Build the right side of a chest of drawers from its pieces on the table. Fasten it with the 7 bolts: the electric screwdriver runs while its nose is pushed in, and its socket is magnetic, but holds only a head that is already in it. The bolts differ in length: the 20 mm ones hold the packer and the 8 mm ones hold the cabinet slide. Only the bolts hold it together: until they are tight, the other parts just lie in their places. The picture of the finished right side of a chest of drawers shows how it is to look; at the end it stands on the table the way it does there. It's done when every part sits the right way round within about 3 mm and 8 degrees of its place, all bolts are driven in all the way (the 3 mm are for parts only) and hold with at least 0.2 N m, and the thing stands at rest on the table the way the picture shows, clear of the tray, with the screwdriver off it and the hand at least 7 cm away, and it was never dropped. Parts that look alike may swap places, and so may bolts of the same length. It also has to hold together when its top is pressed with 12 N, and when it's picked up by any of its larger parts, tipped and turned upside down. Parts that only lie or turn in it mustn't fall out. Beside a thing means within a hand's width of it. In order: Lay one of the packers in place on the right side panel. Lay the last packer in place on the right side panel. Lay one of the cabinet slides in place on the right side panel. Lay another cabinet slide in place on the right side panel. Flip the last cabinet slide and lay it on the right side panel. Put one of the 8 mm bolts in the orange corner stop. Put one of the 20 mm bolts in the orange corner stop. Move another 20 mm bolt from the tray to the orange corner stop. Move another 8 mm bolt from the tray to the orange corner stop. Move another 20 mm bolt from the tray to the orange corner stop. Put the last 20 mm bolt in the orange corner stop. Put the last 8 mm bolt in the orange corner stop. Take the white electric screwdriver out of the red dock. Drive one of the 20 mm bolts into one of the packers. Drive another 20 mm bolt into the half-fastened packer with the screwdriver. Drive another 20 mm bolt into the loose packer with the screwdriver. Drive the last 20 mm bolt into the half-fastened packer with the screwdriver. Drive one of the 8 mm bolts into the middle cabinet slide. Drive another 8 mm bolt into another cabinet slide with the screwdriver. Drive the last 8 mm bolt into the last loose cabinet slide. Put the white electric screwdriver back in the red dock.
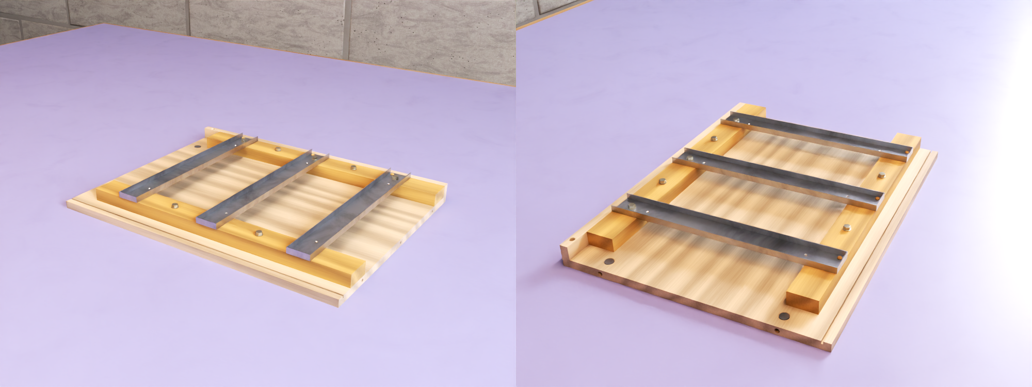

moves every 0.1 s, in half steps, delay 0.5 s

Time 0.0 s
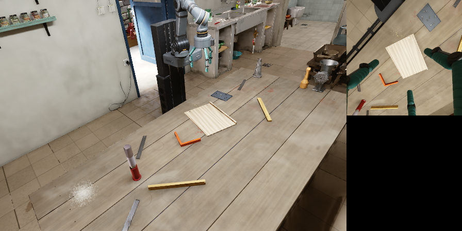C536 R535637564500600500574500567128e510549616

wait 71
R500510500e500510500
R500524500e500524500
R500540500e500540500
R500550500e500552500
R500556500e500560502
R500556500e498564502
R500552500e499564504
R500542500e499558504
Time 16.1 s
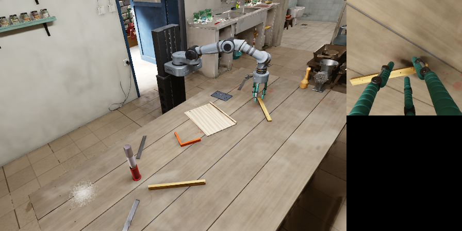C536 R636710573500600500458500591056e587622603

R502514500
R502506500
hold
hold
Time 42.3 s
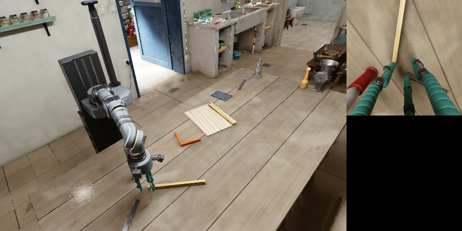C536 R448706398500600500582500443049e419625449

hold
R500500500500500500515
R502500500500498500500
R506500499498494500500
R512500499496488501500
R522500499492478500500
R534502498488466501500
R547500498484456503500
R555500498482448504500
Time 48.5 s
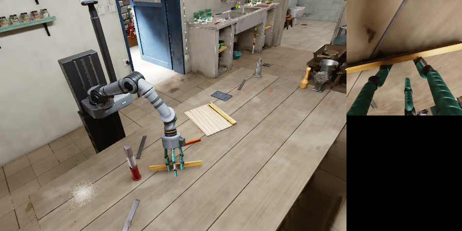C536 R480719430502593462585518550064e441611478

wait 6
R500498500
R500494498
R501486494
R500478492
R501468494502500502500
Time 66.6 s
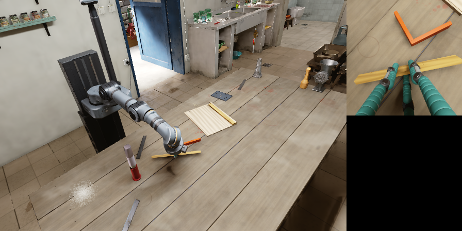C536 R481718460499587550585475547040e443641466

R482508518503500505500
R489508513505500505460
R492508508515500505460
R493508504524500505473
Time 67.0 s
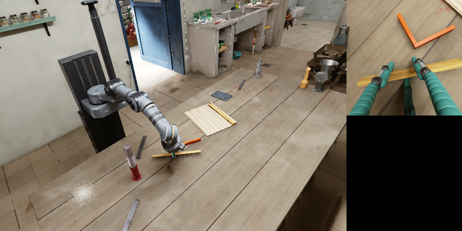C536 R479717463500588548584474547056e444633471

R496506501511500502500
R499502504492500500496
R500502508482500500500
R501502506482500500504
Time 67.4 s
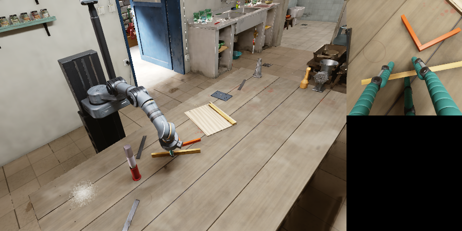C536 R475717466499588548584475548051e443631471

R500502498482500500500
R500500498479500499503
R500502500477500499500
R500502502480500500503
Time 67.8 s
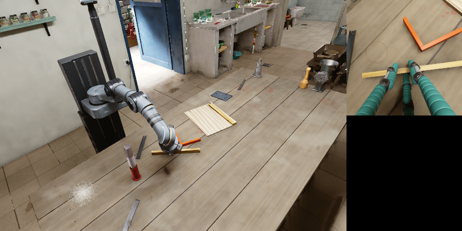C536 R475718466498587550584475547032e444630473

R500504500480500500500
R500504498480500500503
R500504500480498500500
R500504502480498500503
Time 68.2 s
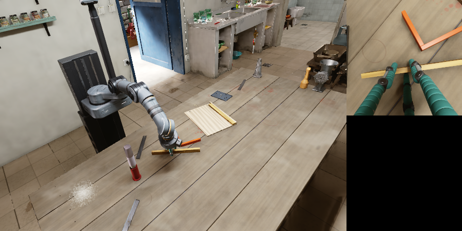C536 R475718466499592539584480550041e444624480

R500506500480500500500
R500506500480500500503
R500506500479500499500
R500506502482500500500
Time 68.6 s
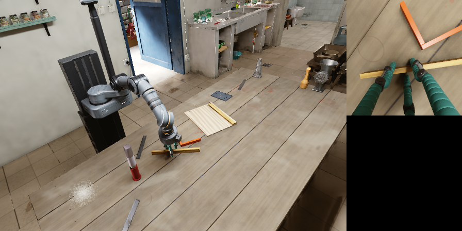C536 R475719466500598522585488552047e444617491

R500504502488500501500
hold
hold
hold
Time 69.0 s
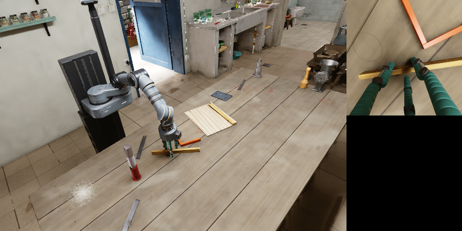C536 R475720466500600509584495553056e444615498

hold
hold
hold
hold
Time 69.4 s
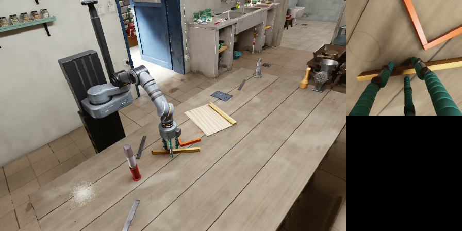C536 R475721466500600500584500554056e444613503

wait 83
R498498500
R498496502500502500500
R499490504500506500500
R501488504500508500500
R500490502500506500500
R500496500500504500500
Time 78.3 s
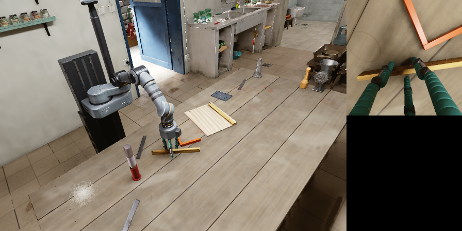C536 R475721466500600500584500554056e444613503

R500498500
hold
R500500500500500500460
R500500500500500500460
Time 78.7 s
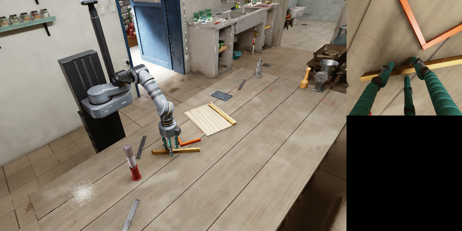C536 R475719467500600500587500550056e444612505

R500500500500500500460
R500500500500500500464
hold
hold
hold
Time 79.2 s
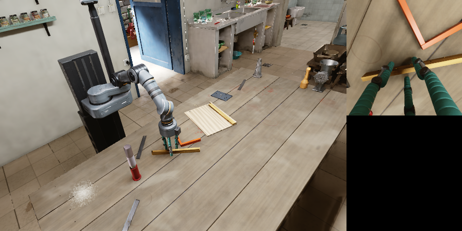C536 R475719467500600500587500549053e444611505

hold
hold
hold
hold
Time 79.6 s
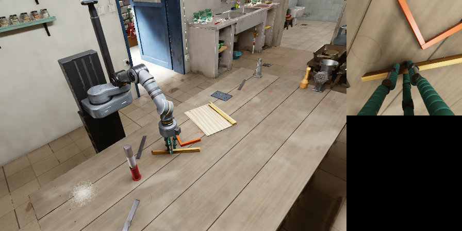C536 R475719467500600500587500549022e444611505

hold
hold
hold
hold
